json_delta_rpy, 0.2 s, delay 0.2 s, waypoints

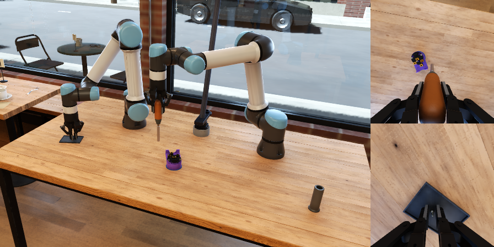R 380 -630 789, -1 -1 -100, 85 -53 0, 13. L 406 -101 1061, -1 1 -100, 17 -99 -1, 35. Camera 1699 484 1664, -85 -30 -43, -35 94 4

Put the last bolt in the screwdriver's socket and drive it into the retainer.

{"right": {"position": {"x": -4.4, "y": -8.3, "z": 24.1}, "rotation": {"roll": 0.0, "pitch": -0.1, "yaw": 0.5}, "grip": 0.16}, "left": {"position": {"x": 0.0, "y": 0.5, "z": 1.0}, "rotation": {"roll": -1.1, "pitch": -0.2, "yaw": 0.1}, "grip": 0.29}}
